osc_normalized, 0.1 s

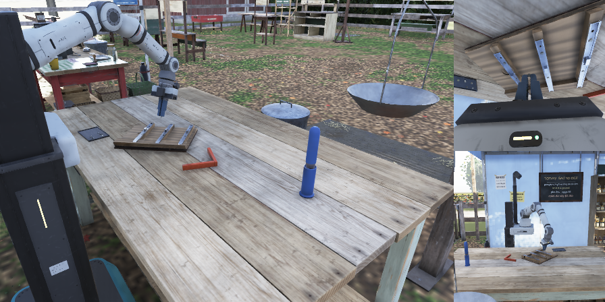R 262 -562 102, -18 36 -92, -84 -54 -5, 5. Base. Camera -1024 8 578, 73 -53 -44, -59 -81 0

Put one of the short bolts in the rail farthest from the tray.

[-0.079, -0.125, -0.024, -0.069, -0.057, 0.056, 1.00, 0.000, 0.000, 0.000]
